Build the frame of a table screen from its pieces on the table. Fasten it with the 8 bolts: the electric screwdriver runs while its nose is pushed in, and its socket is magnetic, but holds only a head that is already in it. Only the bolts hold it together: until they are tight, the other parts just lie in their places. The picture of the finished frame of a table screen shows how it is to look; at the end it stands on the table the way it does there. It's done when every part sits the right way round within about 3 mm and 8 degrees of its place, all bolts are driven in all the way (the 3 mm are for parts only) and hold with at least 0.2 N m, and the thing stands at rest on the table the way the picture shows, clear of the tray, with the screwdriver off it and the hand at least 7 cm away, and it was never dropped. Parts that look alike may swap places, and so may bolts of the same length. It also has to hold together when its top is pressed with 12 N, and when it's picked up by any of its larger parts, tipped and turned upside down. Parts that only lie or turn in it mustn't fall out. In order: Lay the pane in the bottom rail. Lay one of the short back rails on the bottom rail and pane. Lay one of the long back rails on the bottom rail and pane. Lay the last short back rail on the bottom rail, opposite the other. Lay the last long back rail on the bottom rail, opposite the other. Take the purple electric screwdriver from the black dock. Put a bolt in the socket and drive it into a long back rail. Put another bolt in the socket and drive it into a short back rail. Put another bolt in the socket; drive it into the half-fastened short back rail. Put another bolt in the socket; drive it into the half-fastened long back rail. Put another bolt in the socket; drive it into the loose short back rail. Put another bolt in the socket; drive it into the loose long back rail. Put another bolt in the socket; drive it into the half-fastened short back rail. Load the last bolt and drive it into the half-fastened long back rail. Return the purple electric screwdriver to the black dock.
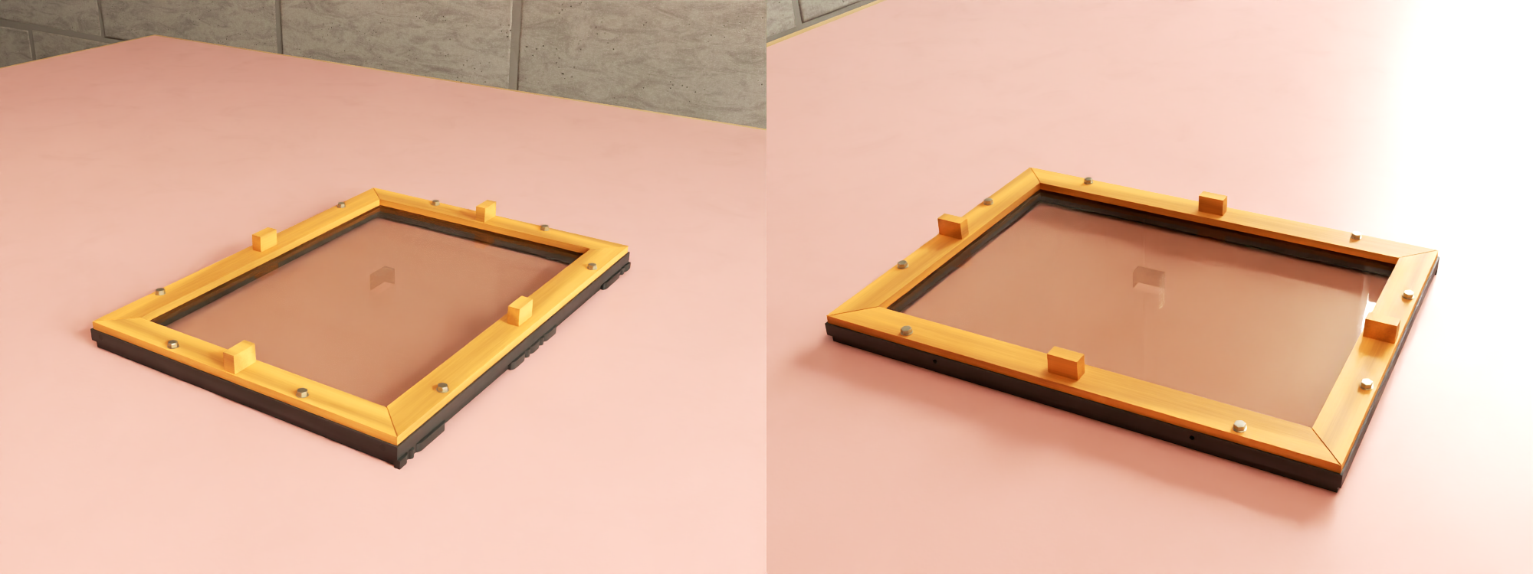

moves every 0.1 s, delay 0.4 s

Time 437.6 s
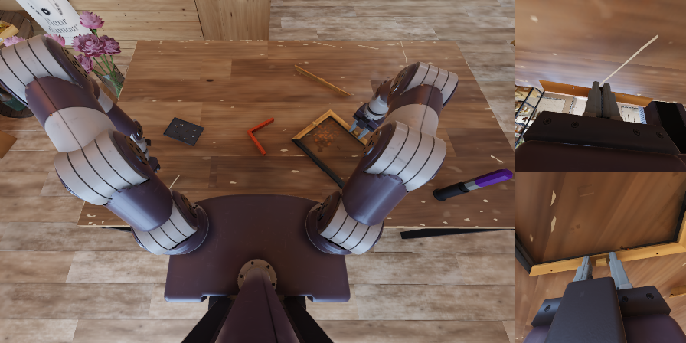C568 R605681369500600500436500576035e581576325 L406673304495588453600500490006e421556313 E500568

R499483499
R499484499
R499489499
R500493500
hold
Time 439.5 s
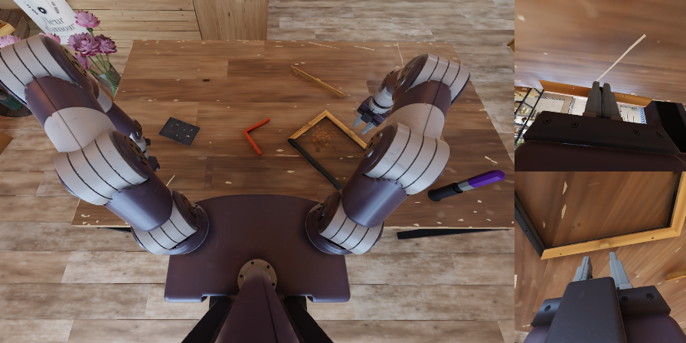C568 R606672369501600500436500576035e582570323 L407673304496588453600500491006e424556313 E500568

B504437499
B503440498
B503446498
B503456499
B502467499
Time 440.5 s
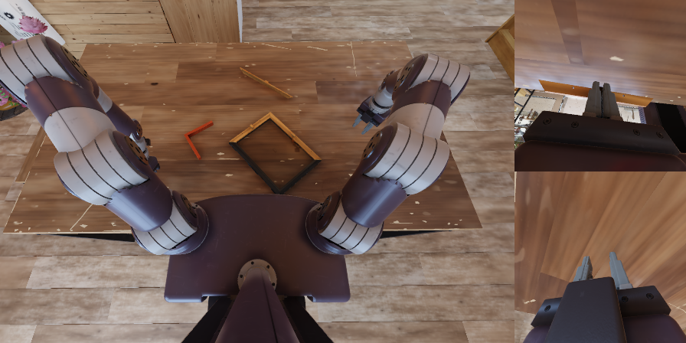C568 R604673369500600500436500576035e578570322 L405672304495588453600501490006e420556313 E500568

hold
hold
hold
hold
hold
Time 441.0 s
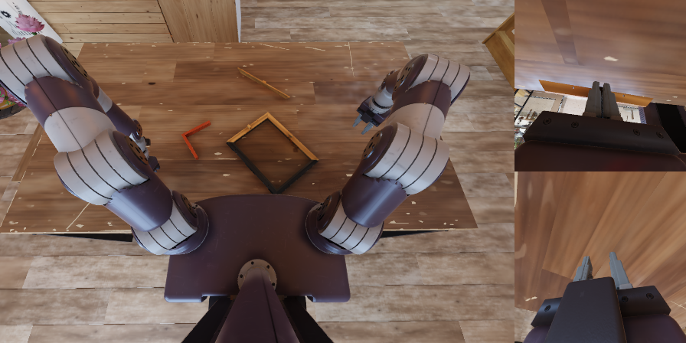C568 R605673369500600500436500576035e580570323 L406673304496588453600500490006e422556313 E500568

hold
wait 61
R498498501500501501497 L501498500501501499500
R494497503500503502500 L504495503502503498500
R487495508500506504507 L508489508503507495500
R477492515500509506500 L514481513506512492500
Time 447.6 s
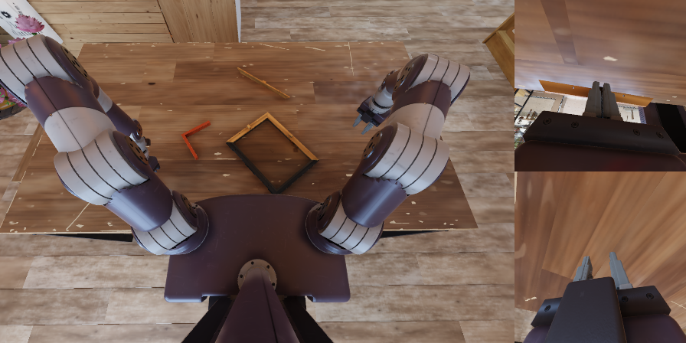C568 R605673369500600500436500576035e579570323 L406672304495588453600500490006e422556313 E500568

R469489520500513509500 L520475517508517489500
R463489524500517511500 L524471522510521487500
R460489527500519513500 L527471525512524486500
R457490529500519514500e492504514 L529474525513526487500
R456491531500519514500 L529478526514527490500e521482482
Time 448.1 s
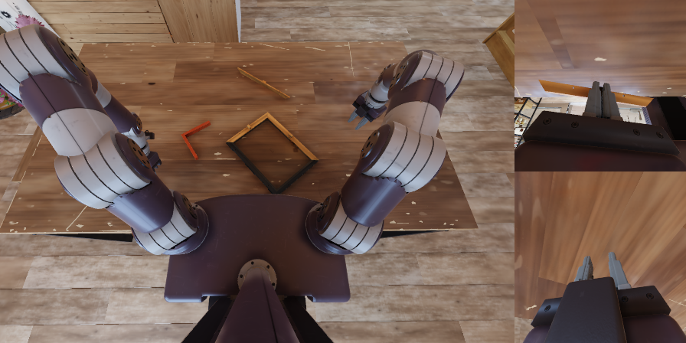C568 R597670374493600500444496583032e578570324 L411667309497592460597493476006e425551311 E500568

R456493531500519513500e491504515 L528482527515526493500
R456496530500520513500 L530487528517525497500e522491480
R456495532501520514500e489507513 L530490530520523501500
R456501530501519514500 L532496531523520503500e521497481
R457500532501519513500e487512512 L533499534526517504500
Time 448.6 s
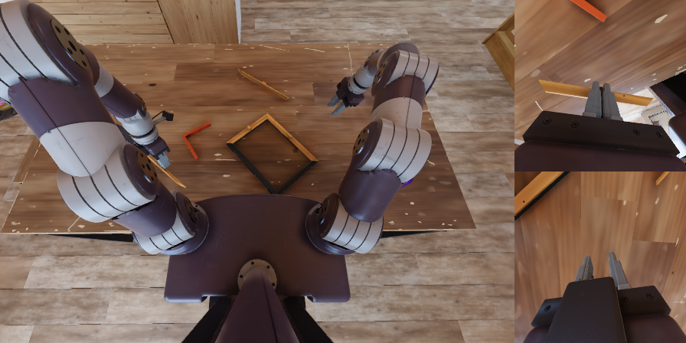C568 R575667390471596505478488597032e573573331 L425655323501598482573487433006e438539302 E500568

R456506529500520514500 L533505534527517504500e516507494
R458505531501520514500 L532508533526518504500
R460509530501519513500 L532512529523520505500
R460509531501519513500 L533512526520523507500
R462512529500519512500 L529510520517526508500
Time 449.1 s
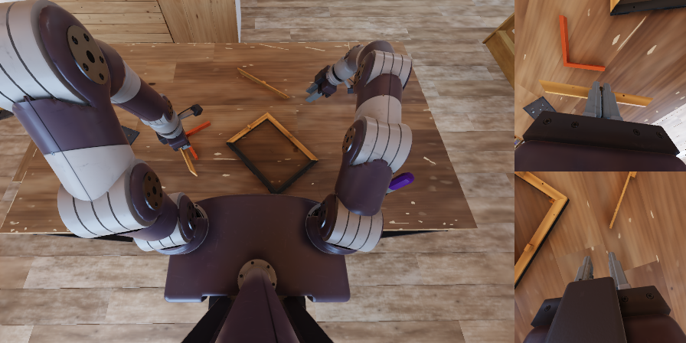C568 R552666406454587518516488598032e566579338 L441652340496598522542521412006e449535294 E500568

R467512526501516511500 L524503513513527510500
R474509520501513509500 L520494505511528512500
R483505512501509506500 L518485500509529513500
R490502506501506503500 L516479497508528513500
L515477496508528513500
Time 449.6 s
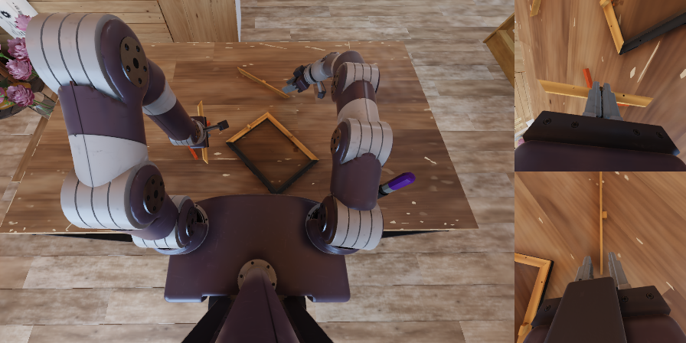C568 R531671422445576535550497586032e558590342 L456657354501583555501555417006e455541302 E500568

R499499501 L515477496509528514500
R500499500 L515478496509527514500
L515480495510527514500
L516480495510527514500
L516481495511526514500
